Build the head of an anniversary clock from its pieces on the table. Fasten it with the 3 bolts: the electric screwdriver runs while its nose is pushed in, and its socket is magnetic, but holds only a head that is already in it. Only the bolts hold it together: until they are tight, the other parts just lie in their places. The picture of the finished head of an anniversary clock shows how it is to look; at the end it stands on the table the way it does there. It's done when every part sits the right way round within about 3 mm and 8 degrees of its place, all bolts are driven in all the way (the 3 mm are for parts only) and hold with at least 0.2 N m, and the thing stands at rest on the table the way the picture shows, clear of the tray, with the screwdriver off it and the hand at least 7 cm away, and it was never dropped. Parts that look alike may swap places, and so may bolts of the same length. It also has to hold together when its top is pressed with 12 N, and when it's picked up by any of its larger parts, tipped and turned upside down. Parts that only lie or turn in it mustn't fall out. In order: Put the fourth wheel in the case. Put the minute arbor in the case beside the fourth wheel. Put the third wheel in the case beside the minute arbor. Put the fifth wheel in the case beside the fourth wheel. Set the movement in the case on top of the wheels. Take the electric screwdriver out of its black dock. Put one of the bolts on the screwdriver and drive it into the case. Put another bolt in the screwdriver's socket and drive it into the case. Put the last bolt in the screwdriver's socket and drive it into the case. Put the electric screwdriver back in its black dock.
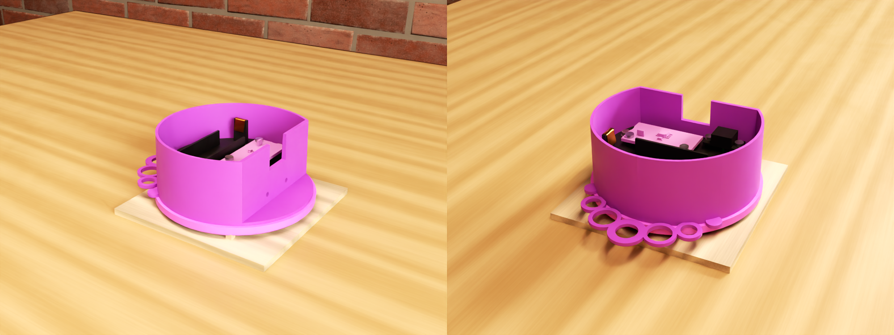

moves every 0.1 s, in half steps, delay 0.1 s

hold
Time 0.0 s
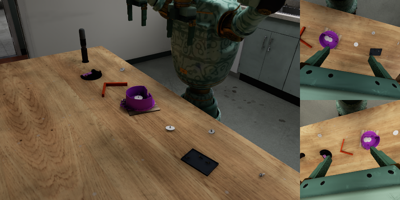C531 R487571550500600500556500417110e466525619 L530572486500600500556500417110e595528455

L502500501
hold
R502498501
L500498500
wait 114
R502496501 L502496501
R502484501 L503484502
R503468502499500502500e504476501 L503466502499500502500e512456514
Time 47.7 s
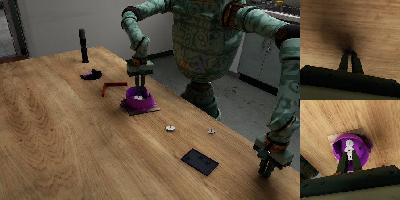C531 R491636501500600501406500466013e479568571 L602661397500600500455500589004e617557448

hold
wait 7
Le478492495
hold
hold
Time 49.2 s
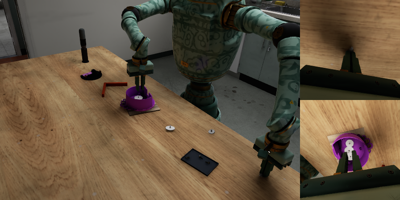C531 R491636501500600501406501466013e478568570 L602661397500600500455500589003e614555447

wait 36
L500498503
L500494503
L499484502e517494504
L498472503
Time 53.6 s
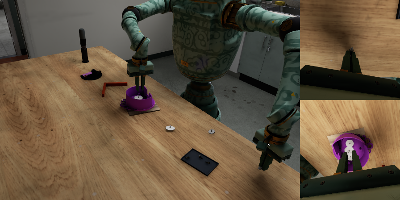C531 R491636501500600501406501466013e479568570 L599654400499600501459498591003e620550448

L444460573513528510500
L440464578514532511500
L435464581514532514500
L437464583513532516500
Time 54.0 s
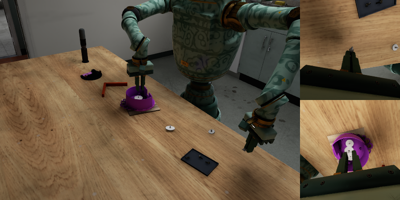C531 R491636501500600501406501466013e479568570 L588646414493599510478489597003e624542451

L435464584513532516500
L437466583513532516500
L434464583512532517500
L435464581511532519500
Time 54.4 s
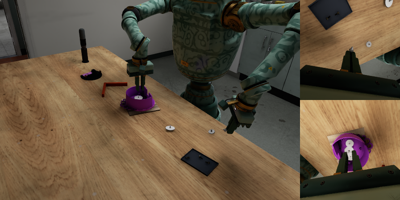C531 R491636501500600501406501466013e479568570 L575639431486597521502479598003e626538452

L435464584509532520500
L435464584509530520500
L434462583509530520500
L435462581508530522500
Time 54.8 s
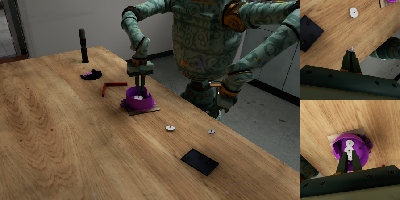C531 R491636501500600501406501466013e479568570 L560630450478592532530475592003e626537453

R505492504497506498500 L434462583507530523500
R512482507494512495497 L437464583507528523500
R520464513487522490506 L435464584507528523500
R529446521482532483500 L435464584506528525500
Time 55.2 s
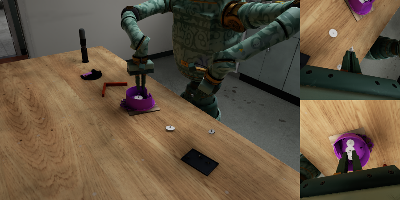C531 R493634502503600497404502472009e475567574 L546623467472587541552478582003e621536451

R540428527479542475500 L435464584507528526500
R548418530475550470500 L435464581506526528500
R551408533476554466500 L434462583506526528500
R551408533479554463500 L437464583504524527500
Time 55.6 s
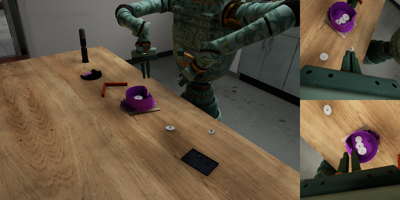C531 R500621506514597480401514497009e468568585 L534616482467580549569485571003e614535450

R548420526482548462500 L442472576503520525500
R545440518485540465500 L447482570503518522500
R537466509490528474500e501540518 L458496556503512515500
R527488501494518482500 L469506542503508510500
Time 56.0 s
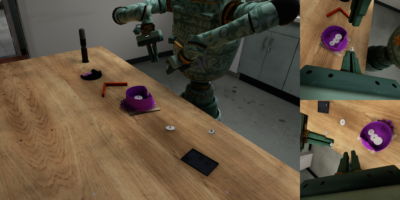C531 R511603512528586458414542528009e464576596 L521611499462573557581498558003e601535449

R519502495497508490500 L480510528502504507500
R511508493 L489510517
R507510495 L495506509
hold
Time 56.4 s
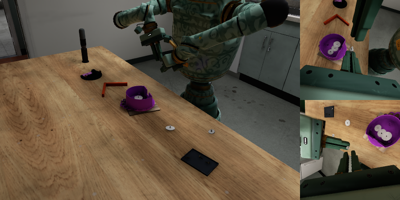C531 R514604511530584455418547532009e465579596 L517613504461571559583500556003e596536449

hold
L500500500
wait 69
R501502498
R504508495503500500500
R508514493
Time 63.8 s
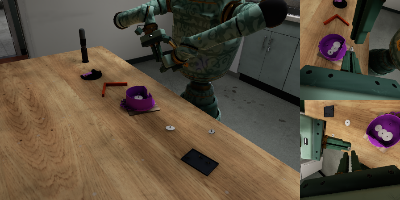C531 R514604511531584455418547532009e465579596 L517613505460571559583500556003e596536449

R510520490503500502500
R509520489
R506514492
R504510495
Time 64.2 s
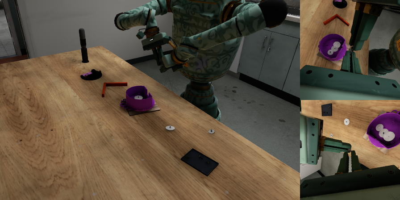C531 R516608509530585457417546533009e466580593 L517613505460571559583500556003e596536449

hold
hold
R502502501
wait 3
R503502500501498498491
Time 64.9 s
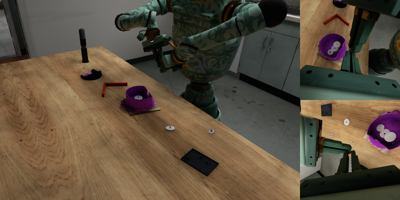C531 R516610508530585457417546533009e467581593 L517613504461571558583500556003e596536449

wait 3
R502500501
hold
hold
R503502500500500500500
hold
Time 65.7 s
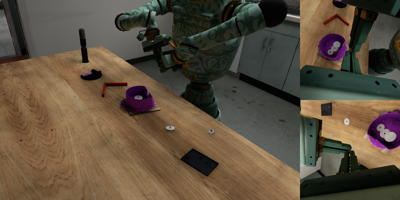C531 R516609508530585457417546533004e467581593 L517613504461571558583500556003e596536449

hold
hold
Re494480501
hold
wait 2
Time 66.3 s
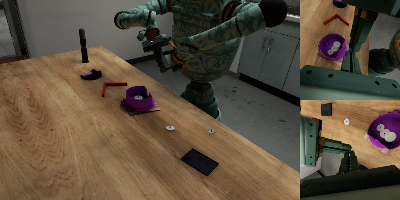C531 R516609508530585457417546533004e466578593 L517613504461571558583500556003e596536449

hold
hold
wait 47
L502498501500500500514
L502498501500500500513
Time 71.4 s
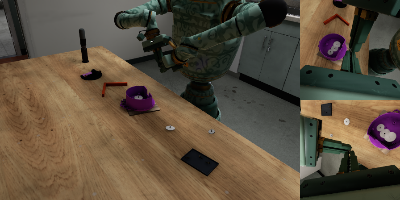C531 R516610508530585458417546533004e466578593 L517613504461571558583500556017e596536449

R500500500
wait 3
R502498501 L500498500
R500496503 L501496498
R496492505 L506490492
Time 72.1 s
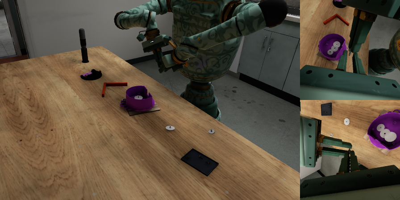C531 R516610508531585458417546533004e466578593 L517613504461571558583500556016e596536449

R491488508503502502500 L514482483
R484492510508504503500 L524478470
R473508509515508507500 L535482456498500499500
R458530505524510512500 L546492442495500496500
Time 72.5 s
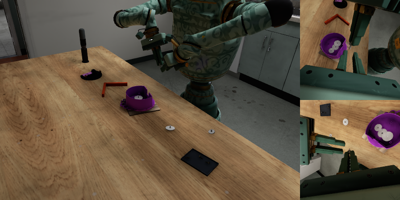C531 R514608509529587459417544535004e465576593 L520610501461571558583500556016e602536449

R444554499533514516500 L556510432494500495500e573524502
R440572495538518520500 L563526427492500494500
R438582494540522524500 L567538423492500494500
R444582496535520523500 L565542424491500493500
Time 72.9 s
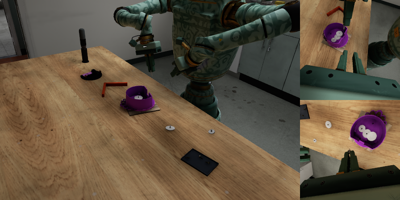C531 R504619509517596477418526551004e467571588 L531611487462574555583500556016e617540449

R456580498528516520500 L567544426491502493500
R468576498520512513500 L566542427489502494500
R481566498511506509500 L560536435491500493500e546540513
R493554499503502505500 L547530448492500494500
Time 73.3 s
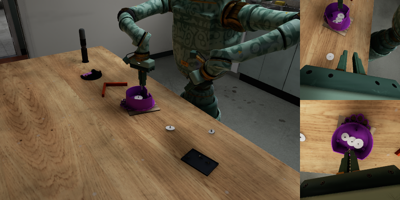C531 R494636509502600498423503564004e473572578 L544620471465579551583500556016e629548452

R497542500 L531522464
R499532502 L520514478495500496500
R500520500500500500500 L510506490497500498500
R502510501
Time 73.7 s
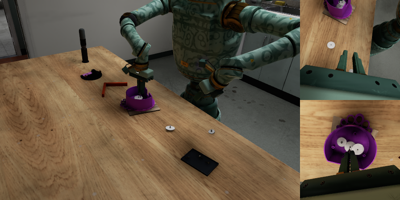C531 R493645508500600500424500565004e475577577 L552625463467581548583500556016e635553453

hold
hold
hold
hold
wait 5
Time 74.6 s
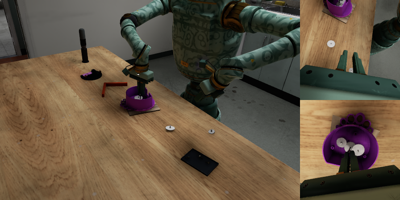C531 R493647509500600500424500565004e475578577 L552625462468582547583500556016e635553453

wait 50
R500502500
R500504500
R502508501
R502512501
R502514501
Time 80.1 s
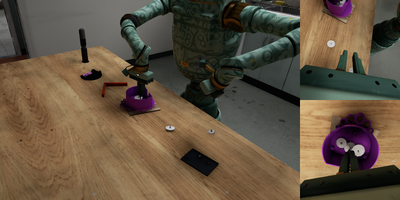C531 R493648509500600500424500565004e476579577 L552625462468582547583500556016e635553453

R500510500
R500506500
R502504501
R502504501
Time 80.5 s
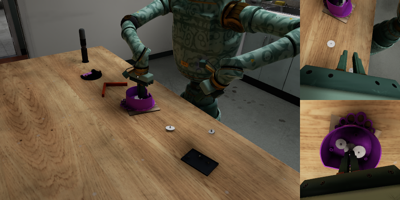C531 R493650508500600500424500565004e476580577 L552625462468582547583500556016e635553453

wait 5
R502502501
R502500501
R500500503
R499500507
hold
